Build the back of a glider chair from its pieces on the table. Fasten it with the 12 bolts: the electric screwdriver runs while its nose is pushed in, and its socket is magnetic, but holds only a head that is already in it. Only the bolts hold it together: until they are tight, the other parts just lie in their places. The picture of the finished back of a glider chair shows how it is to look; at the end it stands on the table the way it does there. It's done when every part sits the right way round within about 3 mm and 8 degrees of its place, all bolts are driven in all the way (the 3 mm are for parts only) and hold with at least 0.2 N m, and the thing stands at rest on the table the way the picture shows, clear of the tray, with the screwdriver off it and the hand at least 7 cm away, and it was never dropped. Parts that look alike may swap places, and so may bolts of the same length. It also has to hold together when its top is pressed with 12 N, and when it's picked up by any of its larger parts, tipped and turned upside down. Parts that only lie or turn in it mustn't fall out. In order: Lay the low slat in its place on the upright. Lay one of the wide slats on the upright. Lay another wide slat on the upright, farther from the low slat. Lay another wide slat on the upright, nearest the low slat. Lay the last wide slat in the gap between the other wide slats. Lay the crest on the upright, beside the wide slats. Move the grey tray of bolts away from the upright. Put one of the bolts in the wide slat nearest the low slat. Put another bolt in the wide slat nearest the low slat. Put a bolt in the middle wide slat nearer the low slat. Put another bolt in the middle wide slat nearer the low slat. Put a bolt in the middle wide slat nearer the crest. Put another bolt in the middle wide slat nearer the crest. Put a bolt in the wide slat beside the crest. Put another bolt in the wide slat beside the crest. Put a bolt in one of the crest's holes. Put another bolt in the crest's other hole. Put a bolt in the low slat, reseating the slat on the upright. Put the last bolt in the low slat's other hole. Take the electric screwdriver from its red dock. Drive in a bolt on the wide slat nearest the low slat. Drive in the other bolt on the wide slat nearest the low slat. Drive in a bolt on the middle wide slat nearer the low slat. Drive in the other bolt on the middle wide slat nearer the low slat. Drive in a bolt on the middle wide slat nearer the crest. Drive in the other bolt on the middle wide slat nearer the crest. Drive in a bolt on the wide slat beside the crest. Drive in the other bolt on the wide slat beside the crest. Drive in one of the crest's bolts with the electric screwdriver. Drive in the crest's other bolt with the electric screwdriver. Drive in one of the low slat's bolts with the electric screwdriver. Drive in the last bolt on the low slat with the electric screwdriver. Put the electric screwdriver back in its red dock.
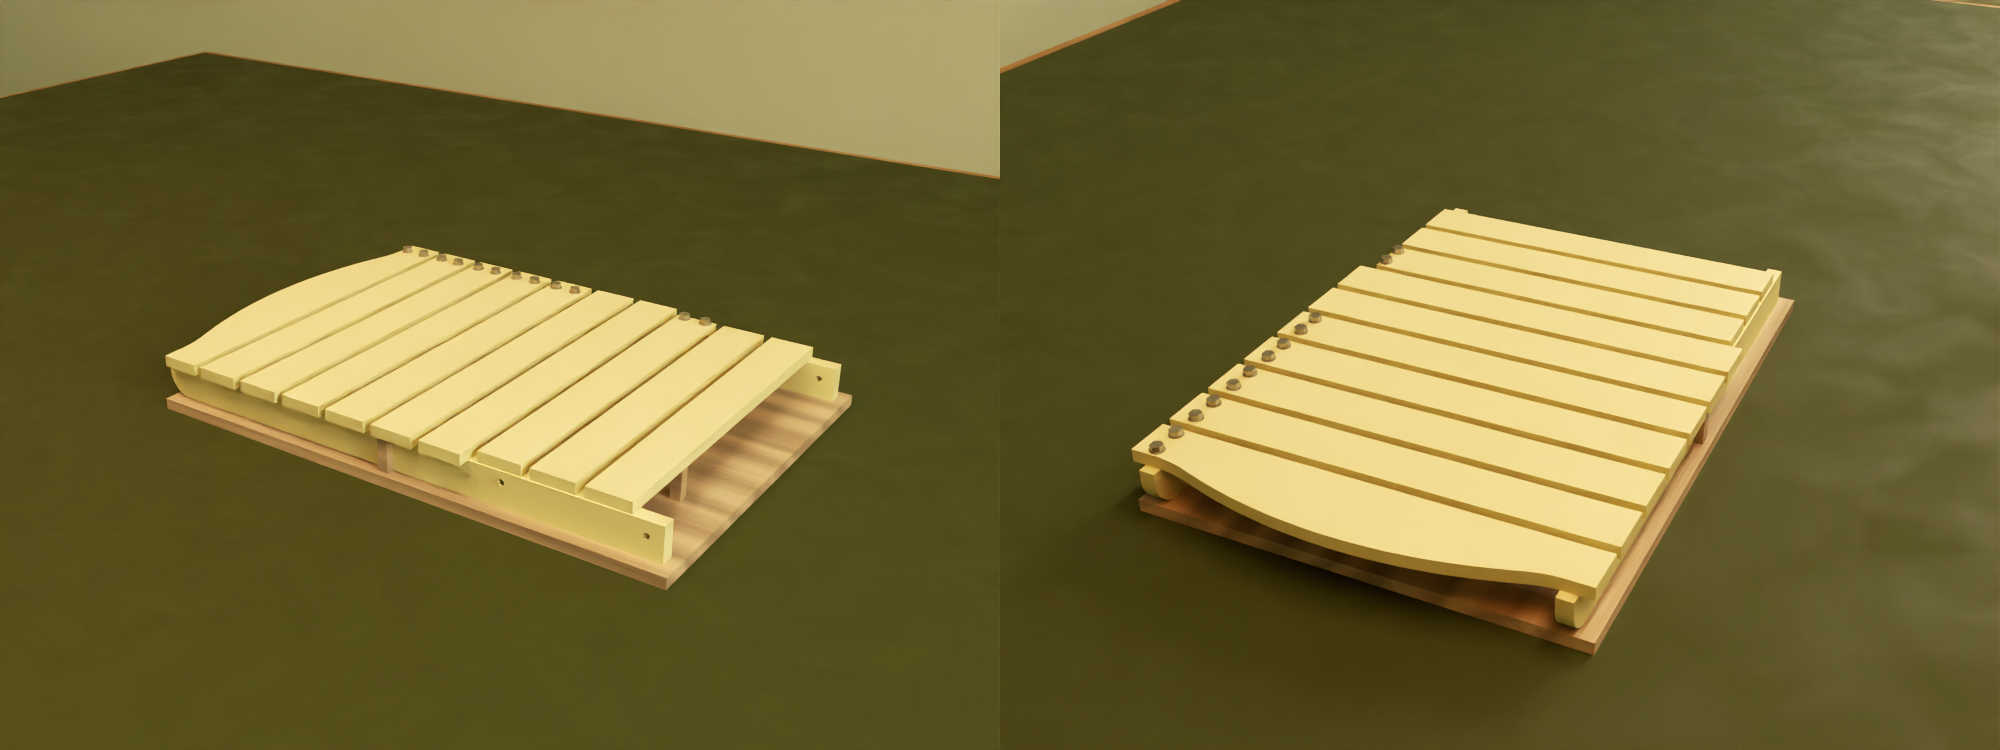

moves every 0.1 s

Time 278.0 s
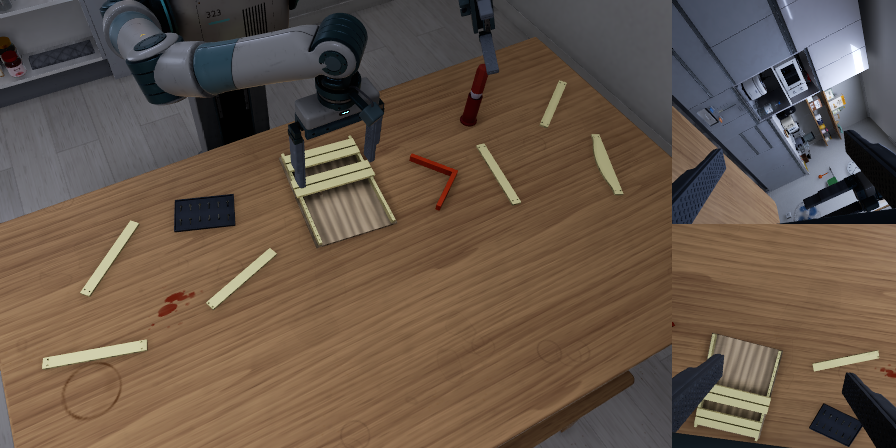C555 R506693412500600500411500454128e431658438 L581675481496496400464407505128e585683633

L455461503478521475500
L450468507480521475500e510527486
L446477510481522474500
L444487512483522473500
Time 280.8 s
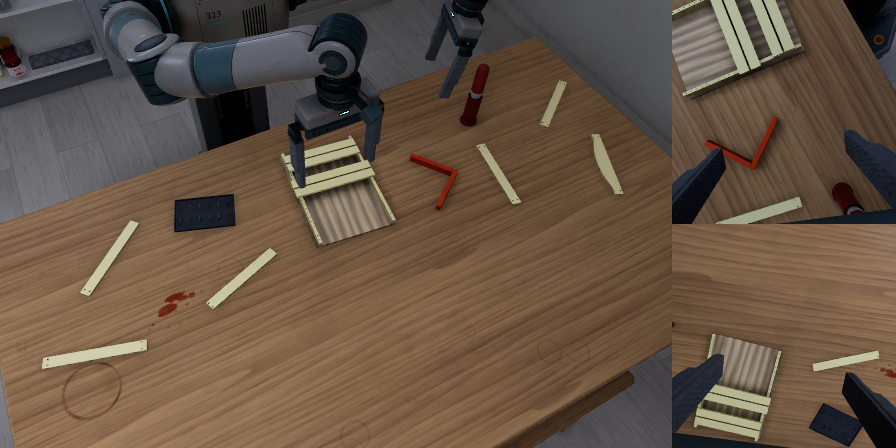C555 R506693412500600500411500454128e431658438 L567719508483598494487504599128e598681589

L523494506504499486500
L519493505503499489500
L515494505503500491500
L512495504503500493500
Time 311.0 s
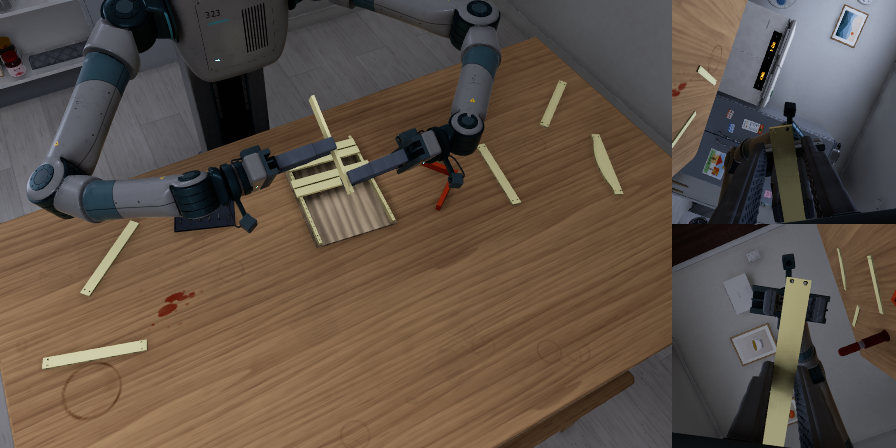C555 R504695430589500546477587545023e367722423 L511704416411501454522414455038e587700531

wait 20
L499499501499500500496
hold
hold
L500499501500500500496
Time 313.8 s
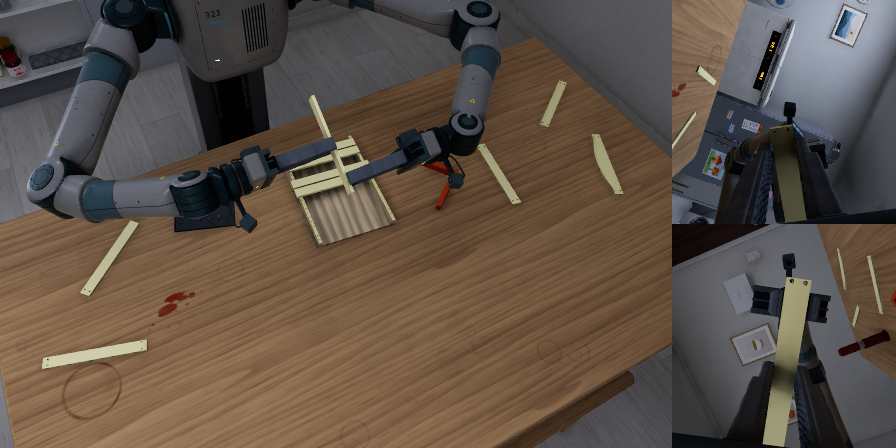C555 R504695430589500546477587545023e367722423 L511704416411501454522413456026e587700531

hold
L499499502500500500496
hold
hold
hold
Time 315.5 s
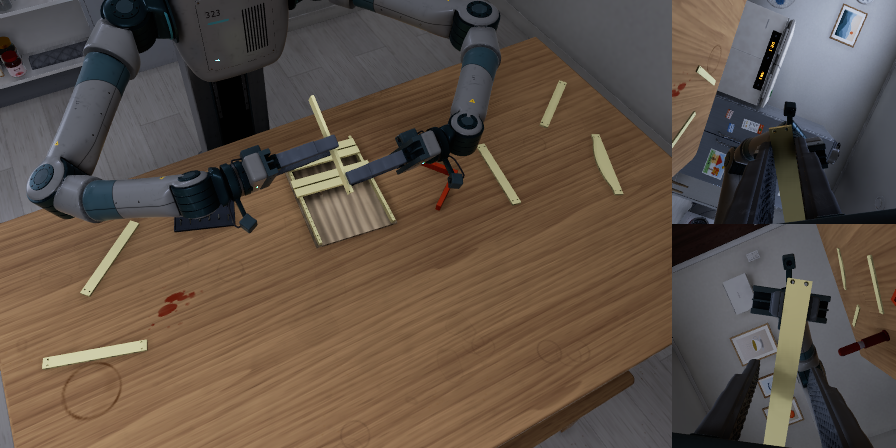C555 R504695430589500546477586545052e367722423 L511704416411501454522413455023e587700531

hold
hold
hold
hold
hold
hold
hold
R499499501
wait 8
R497499500 L500499501
R492500497 L501499502
R484500493 L502499502
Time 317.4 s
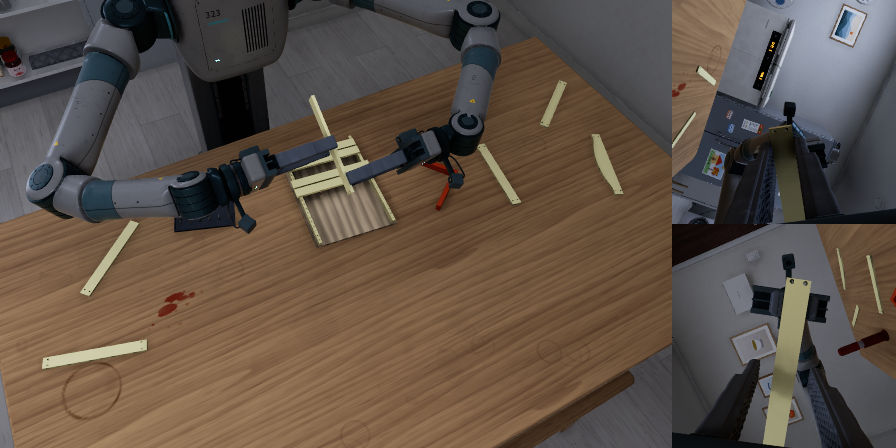C555 R503695429589500546477586545052e366722423 L511704416411501454523413456023e587700531

R477500489 L503499503
R468500485 L503499504
R460500481500500501520e474498506 L504499506499500499500
R454502477501500504500 L503499509498500495500
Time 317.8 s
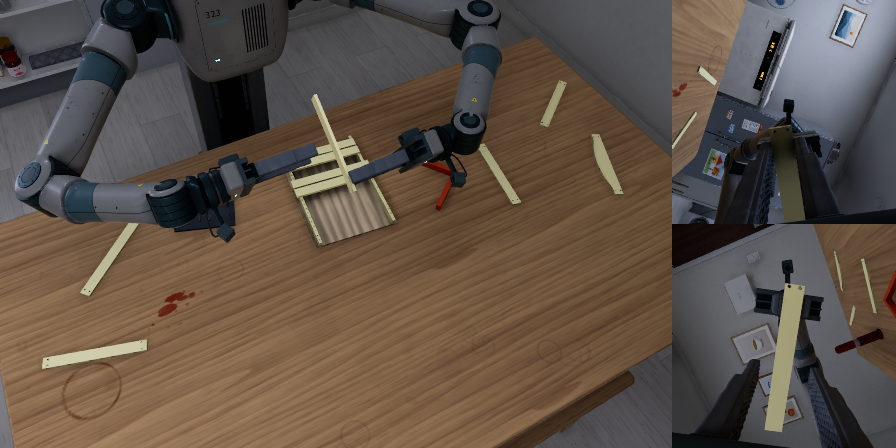C555 R493696424589500546476586545052e359723425 L512704417411501454522413456023e587700532

R451505474502500508500 L500498512495501491500
R449510472503501514500 L495498517492502485500
R448515471504502520500 L490501521490503480500
R448520471505503526500 L486503526487505475500e503466512
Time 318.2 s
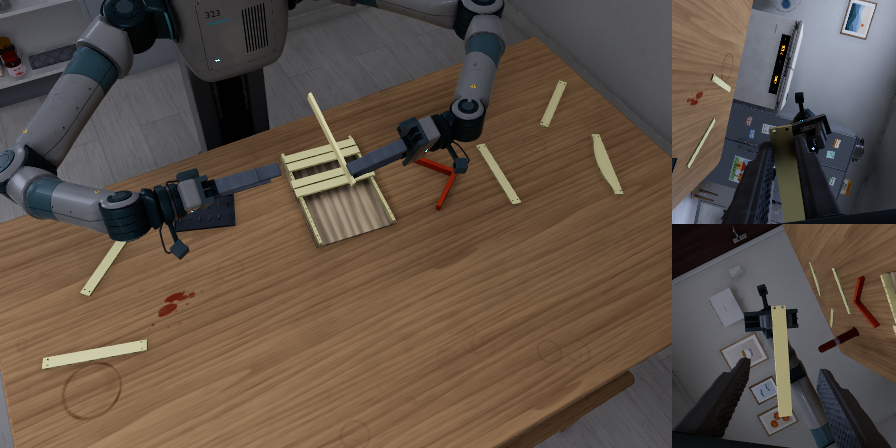C555 R475699413588512545465580548072e347716428 L511704422412511454507407463023e589695536

R449523471506504530500e481463503 L484506530485506471500
R449526471506506532500 L483509532484508468500
R449527470506508533500 L483513534484510467500
R449530469505510533500 L483516535485513467500
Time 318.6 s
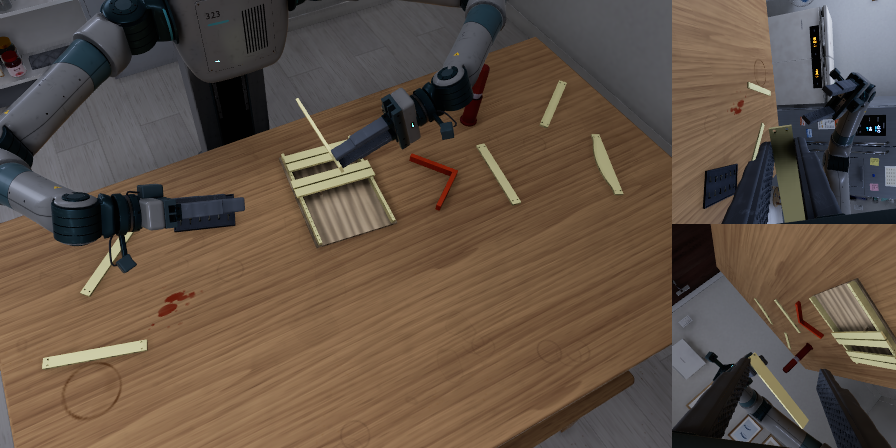C555 R456709403581541542442558557072e340704429 L505707432417535457469406483023e590680541

R448531468504511532500 L484518535486514468500
R448532468503513531500 L484518534487516468500
R449532470502514531500e500479501 L483519534488518469500
R449533470501515530500 L483520535489520469500e485462495
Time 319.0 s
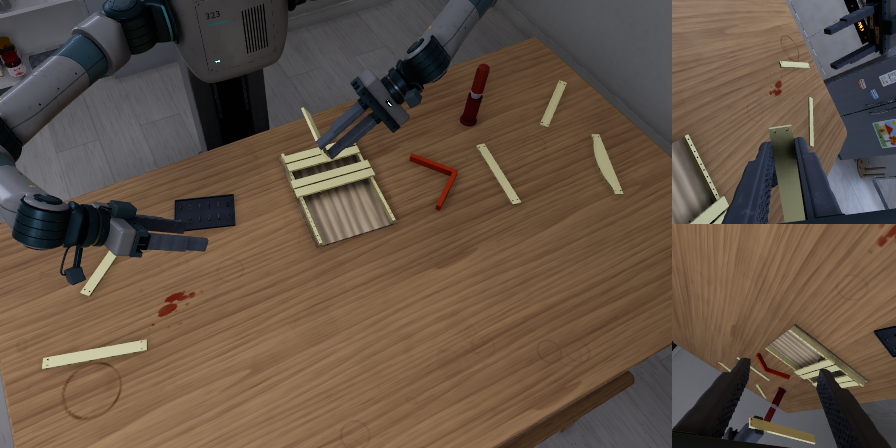C555 R438720391566567533434530569072e338697430 L499714444428559464434425508023e587667544

R449532470500516530500e502483499 L484522536490521470500
R449531469499517529500 L485522536491523471500e482461490
R450533468497518528500e506492498 L485525536492524472500
R451535468496518527500 L485527535494525472500e475474483
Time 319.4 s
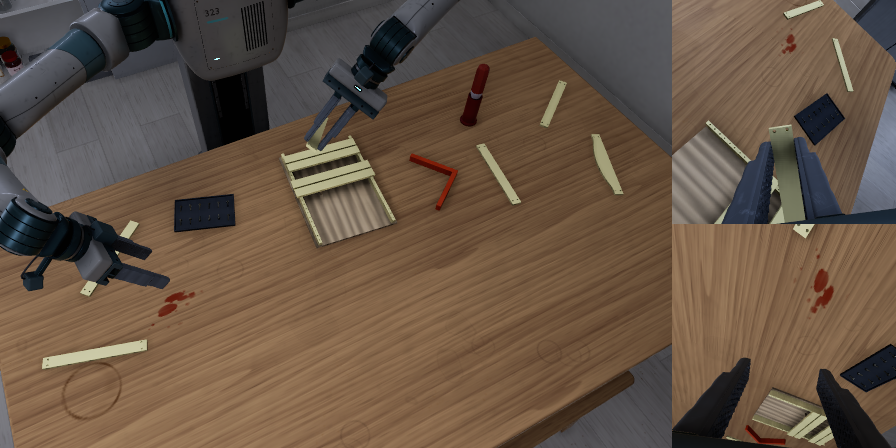C555 R419732380544587522444508582072e338692430 L493723457445579473418456536023e581653541

R453533468495519526500 L485525534496526473500
R453532471494519525500 L485526535497528474500
R453534472493518524500 L485530536499529475500
R457530474493516521500 L485533536501529476500e462479466
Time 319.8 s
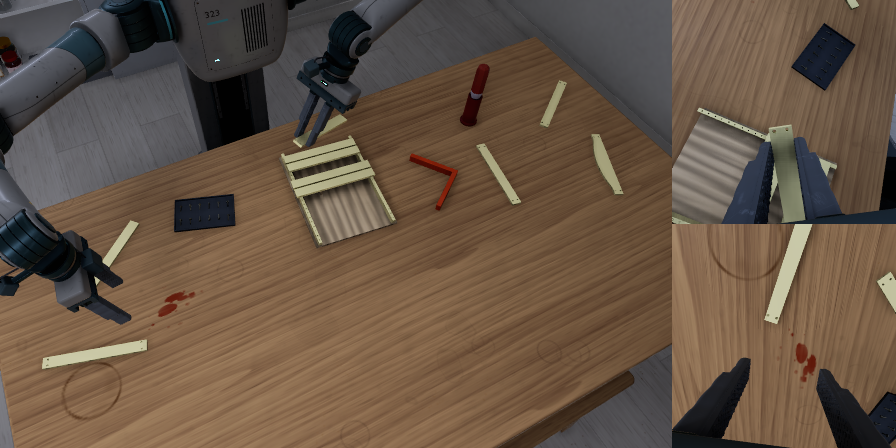C555 R401744368519598509464498593072e338689430 L487733469467593484426484565023e570644533

R464526478493513517500 L486535535502529477500
R473519484494510513500 L488536533503527480500
R482514490496507509500 L490538529504525483500
R490507495497504505500 L493536524504520486500e465502463
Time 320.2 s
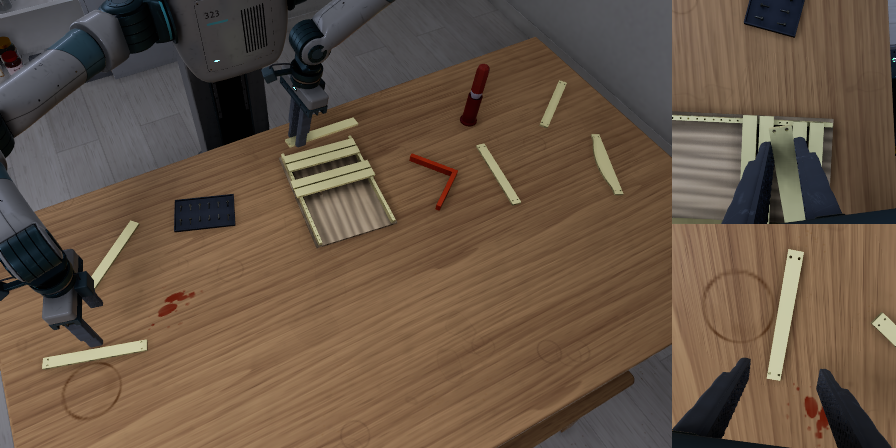C555 R390752362503600502478499597072e339690430 L483746480488599495450499586023e556639520

R496503498 L495532518503515490500
L497524512502509494500
L498517508501504497500
L500509504
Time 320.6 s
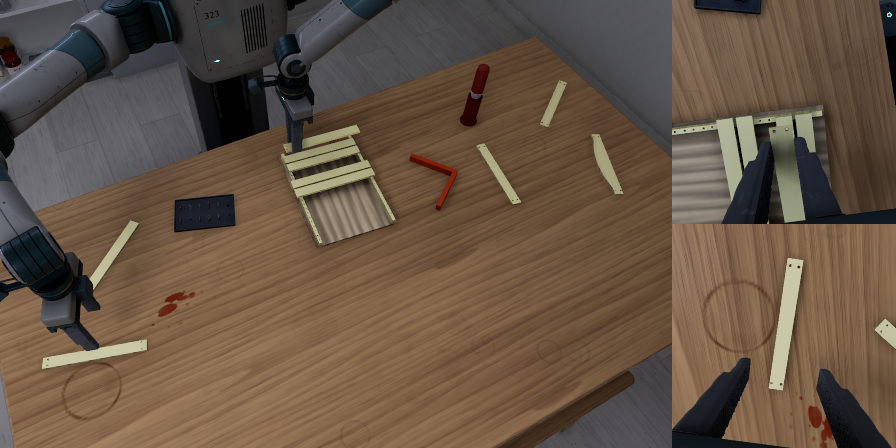C555 R389754361501600500479500598072e339691430 L481756485498600499462500593023e548640511

hold
L500500501500500500500
hold
hold
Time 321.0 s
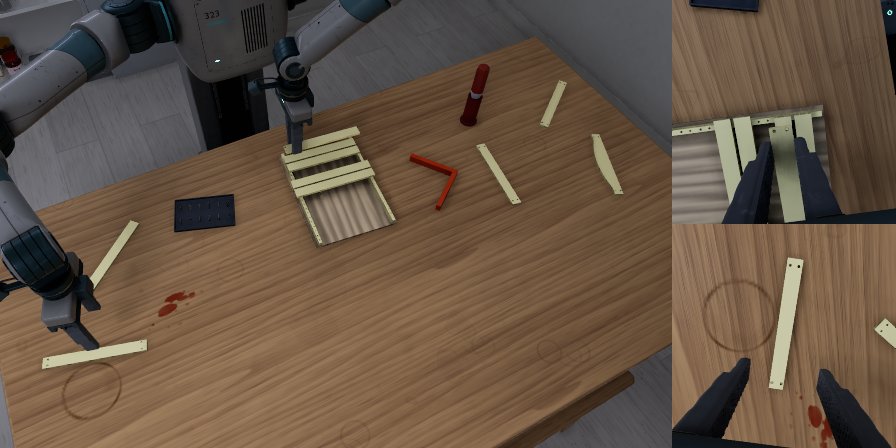C555 R389753361501600500479500598072e339691430 L481758485498600499463500593023e547641510

hold
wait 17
L501501500
L502504498500501500500
L503508496
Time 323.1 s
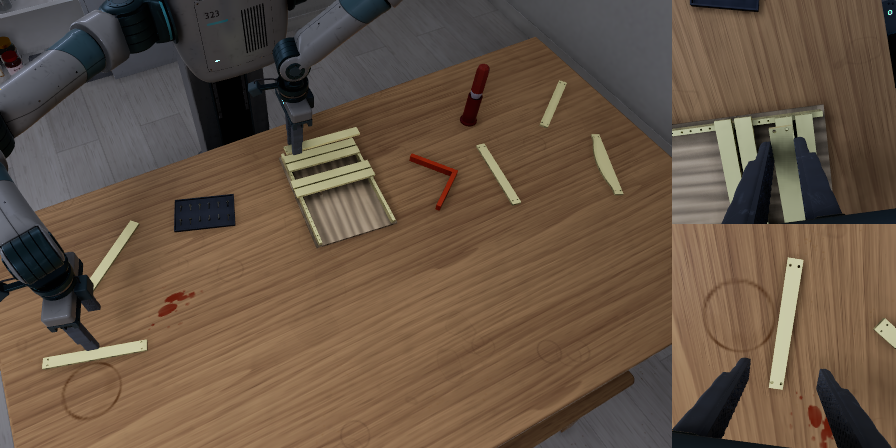C555 R389753361501600500479500598072e339691430 L481758484498600499463500593023e547642510

L505514493e500510492
L507519490499501500500
L508524489
L507524490499501500500
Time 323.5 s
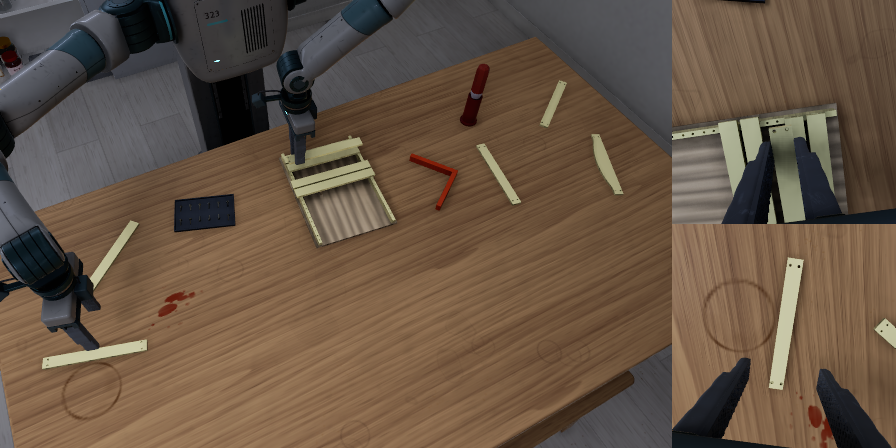C555 R389754361501600500479500598072e339691430 L483764481498600499464500593023e548646507

L505522493
L503517496
L502514499
L501510501
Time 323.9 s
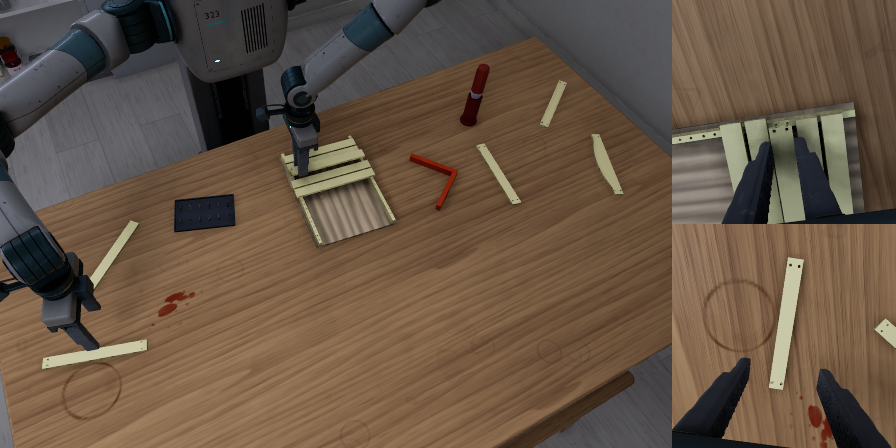C555 R389754361501600500479500598072e339691430 L485772479498600499465500594023e548651504

L500507502
hold
L500501501
hold
hold
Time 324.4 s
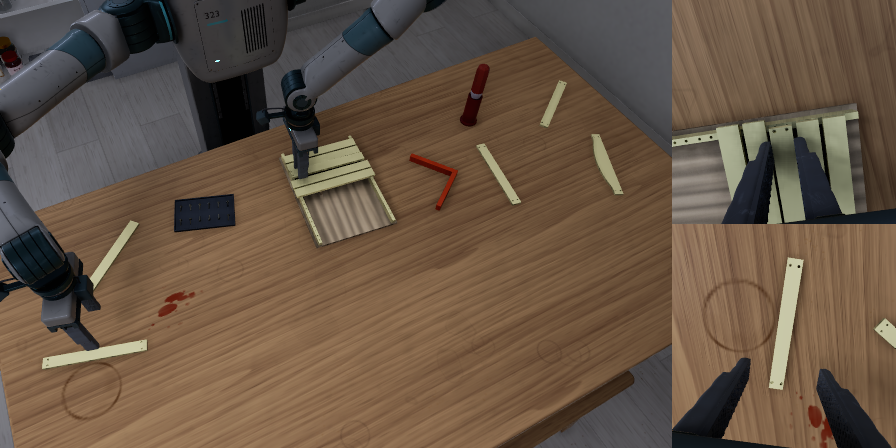C555 R389753361501600500479500598072e339691430 L485774479498600499465501594023e548653502

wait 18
L500499501500500500509
L500500501
hold
L501501502
L501502501500500501500
L500502501
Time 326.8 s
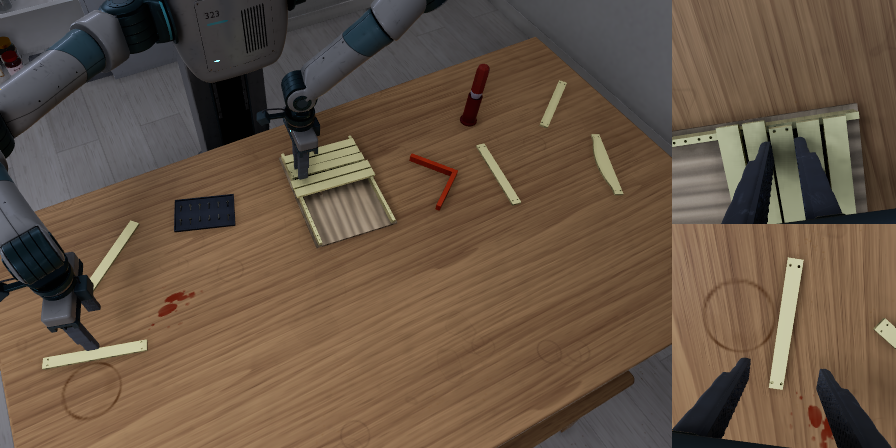C555 R389753361501600500479500598072e339691430 L485774479498600499465500594024e548653502

L500502501
hold
hold
hold
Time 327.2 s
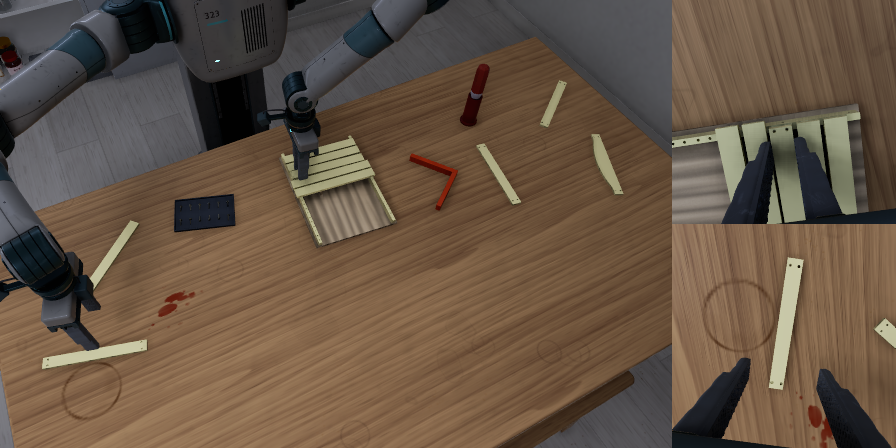C555 R389753361501600500479500598072e339691430 L485775479497600499465500594024e548654502

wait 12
L500500501499500500515
L500500501499500500506
hold
L500500502500500500497
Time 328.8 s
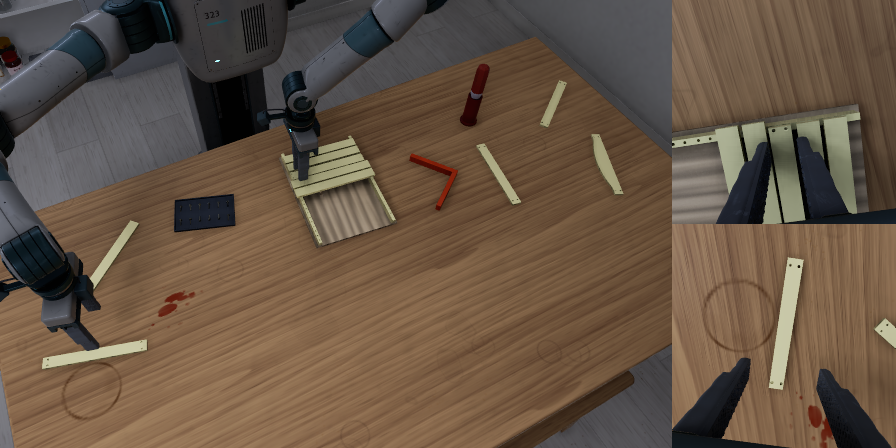C555 R389753361501600500479500598072e339691430 L485775479497600498465501594030e548654502

hold
L500500501500500500497
hold
L501500501500500500497
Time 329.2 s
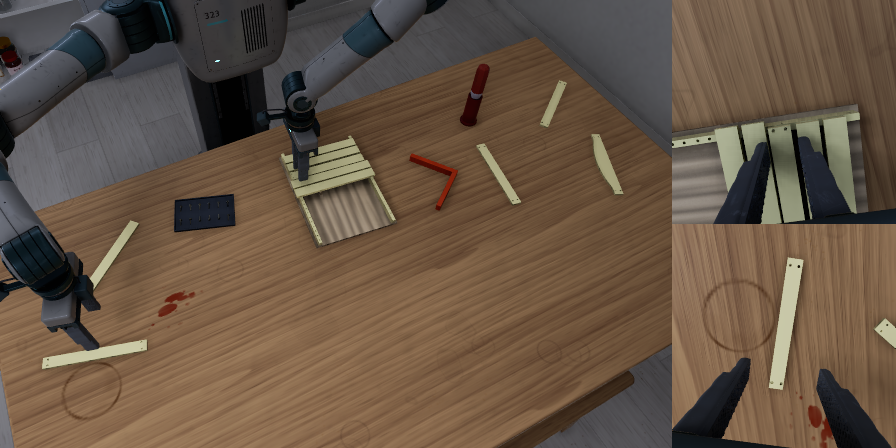C555 R389753361501600500479500598072e339691430 L484775479498600499465501594032e548654502

hold
hold
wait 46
L500500501
Le499499499
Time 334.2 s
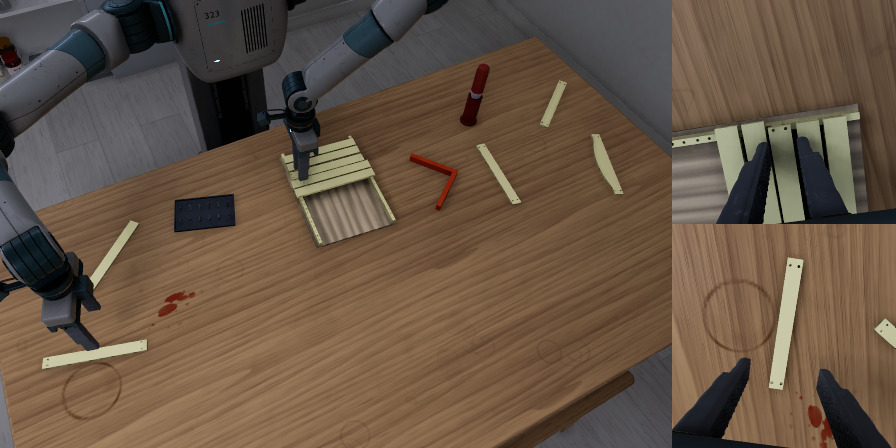C555 R389753361501600500479500598072e339691430 L485775479497600499465500594029e548654502

hold
hold
hold
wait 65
R501499502500500500468
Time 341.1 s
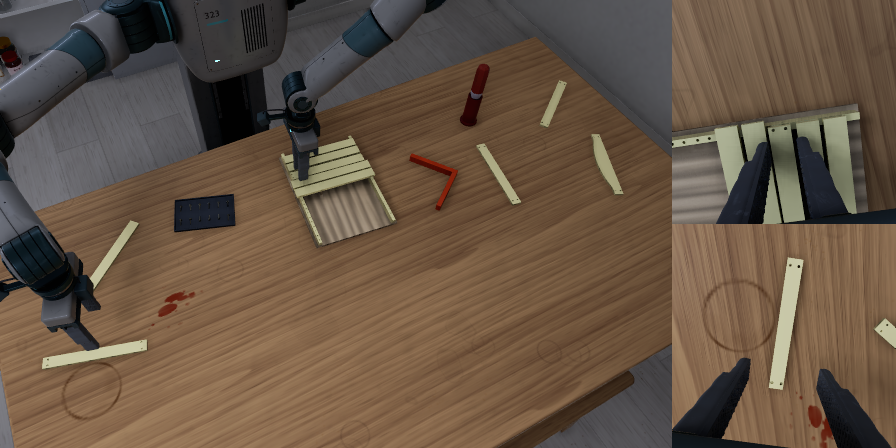C555 R389753361501600500479500598072e339691430 L485775479498600499465500594029e548653502

R499502501 L500498501
R497506500 L500495501
R494514499 L500489501
R492521498 L499483501499500501537
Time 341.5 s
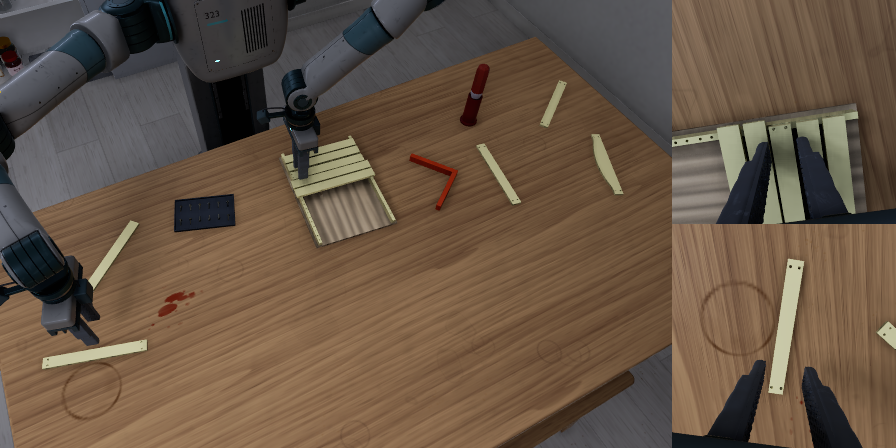C555 R388757360501600500479500598040e338692430 L485773479497600499465500594029e548652503

R489531497 L500475501
R487537496 L500469501500500500500
R487540497 L500463501e503479516
R488538498499501501500 L500461501
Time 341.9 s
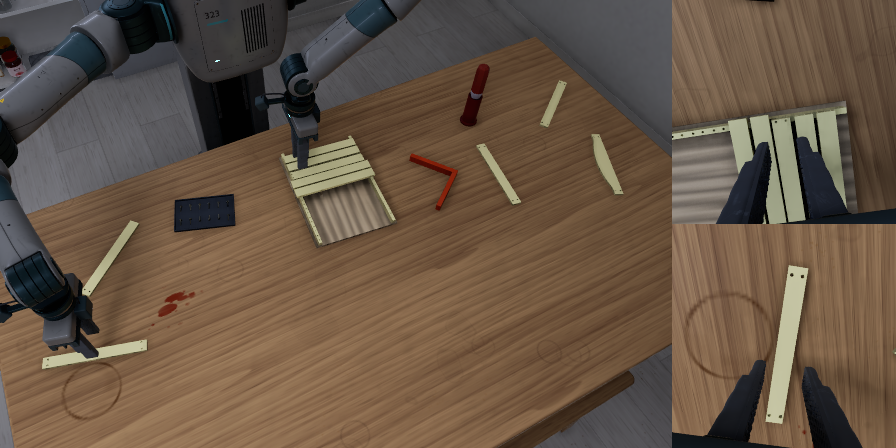C555 R383771359501600501479500598040e337697431 L484761479497600498465501594043e549646508

R491533499 L500462502
R494527500 L501467502
R497520500 L501475502
R499513501 L500482501
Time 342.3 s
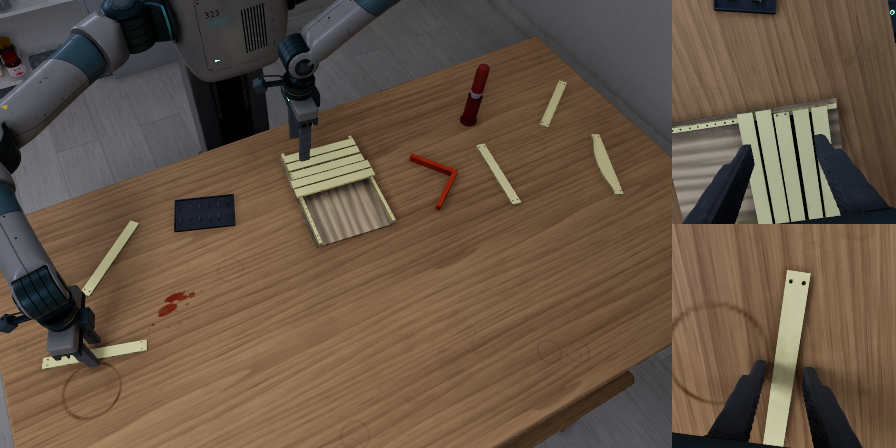C555 R381780358500600500480500598040e337702431 L484750479497600498465501594066e551640514

R500508501 L500490501
R500504502
hold
hold
R501499501
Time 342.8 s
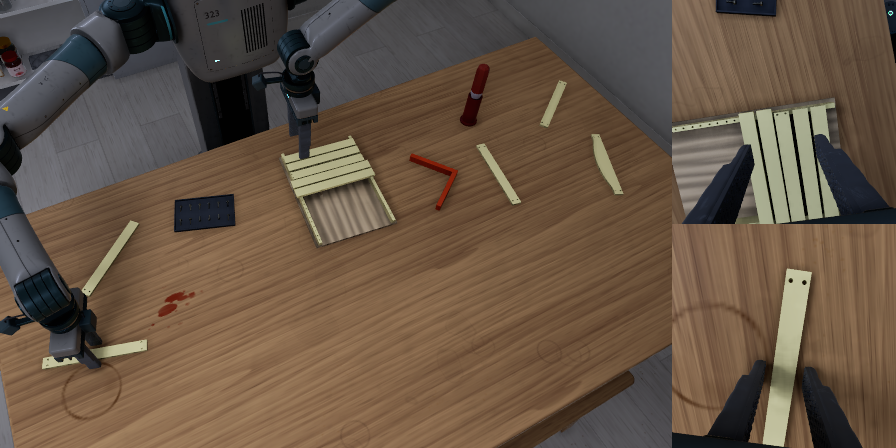C555 R381782358500600500480500598040e337703431 L484749479497600499465500594066e551639515

hold
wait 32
R500498501500500500496
hold
R500498501500500500496
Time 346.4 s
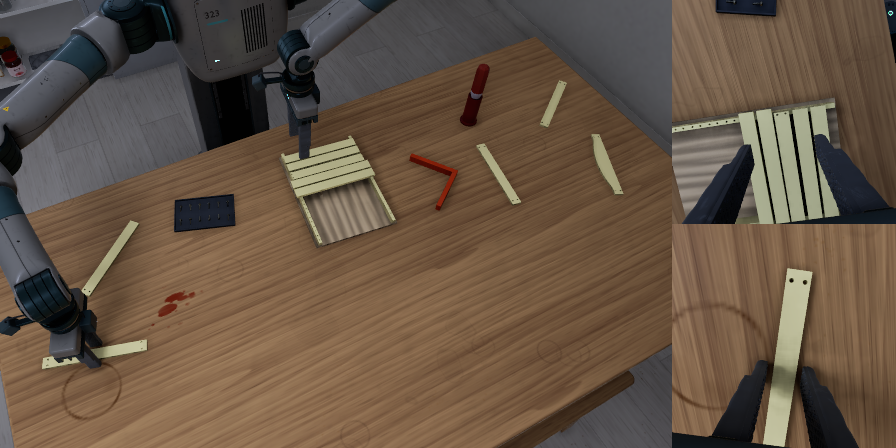C555 R381782358500600500480500598036e337703431 L484749479497600499465500594066e551639515

hold
R500499502500500500496
hold
R500499502500500500496
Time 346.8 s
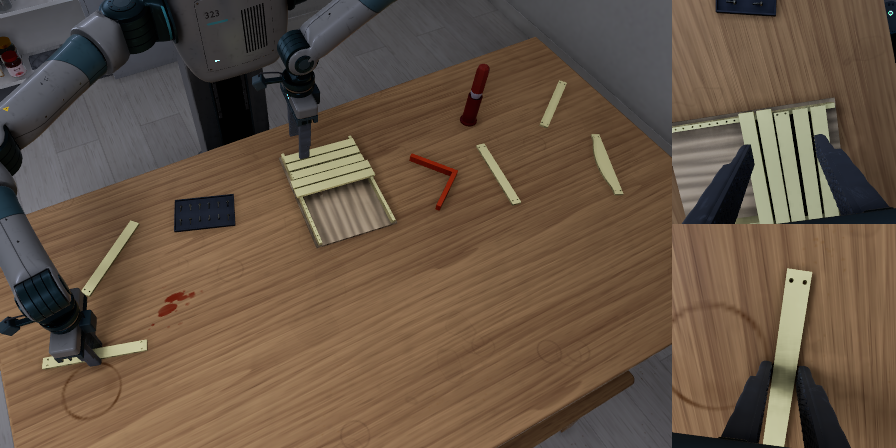C555 R381782358500600500480500598028e337703431 L484749479497600499465500594066e551639515

hold
R501498501500500500496
hold
R501497501
R500494501 L502498500499497502500
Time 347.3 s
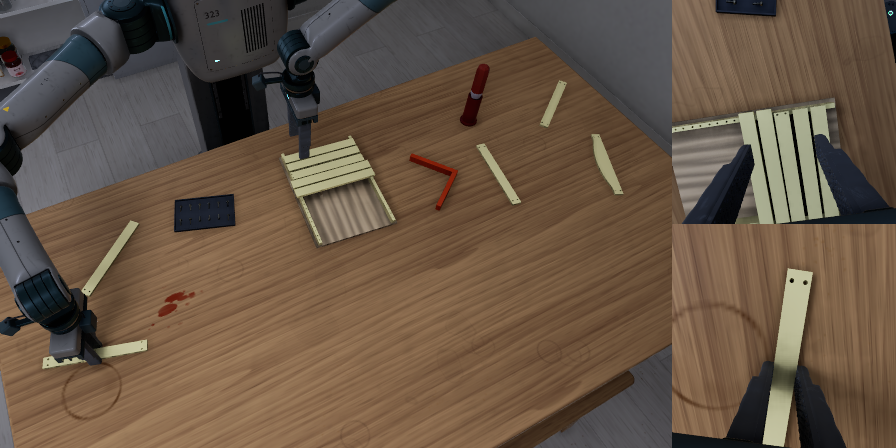C555 R381782358500600500480500598023e337703431 L484749479497600499465500594066e551639515

R500490501500500500506 L504498498499494504500e508501506
R500483501 L507497495498489506500
R501477501 L510496493498484509500
R503470502500499499500 L513494490497478512500
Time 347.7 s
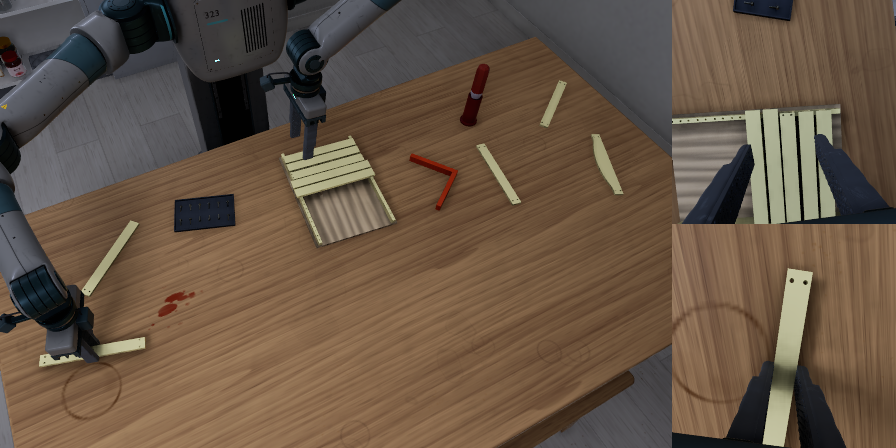C555 R381778358500600500480500598023e337701431 L486748477491600496454499589066e556640519

R506465505501499498500 L516493488497474515500
R513461509502497496500 L518492487498471517500
R521460514503496493500 L519491486499470519500
R531460519505494490500 L520491485501470520500
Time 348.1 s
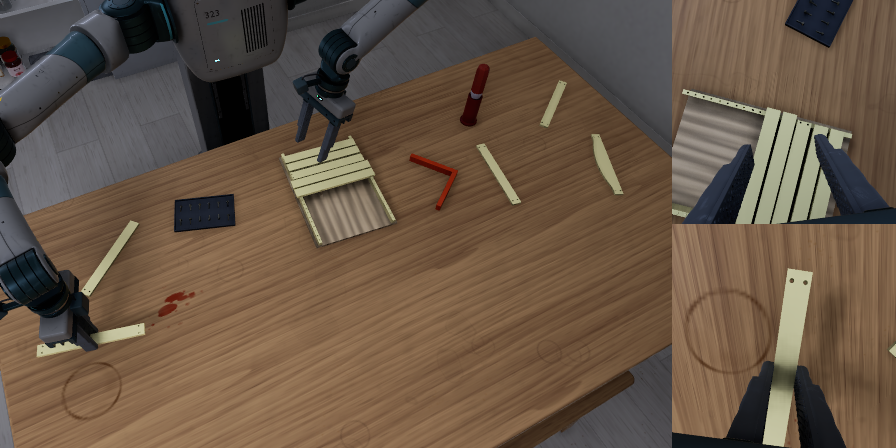C555 R385765360505600502477499597023e336697431 L492746472474596488428489568066e569645530

R540461524506493487500 L520491485502470521500e534525533
R548462528507491484500 L520491485503471522500
R552463531507490481500e505495498 L519491486504472522500
R555466533508490480500 L520491485506472523500e527532527
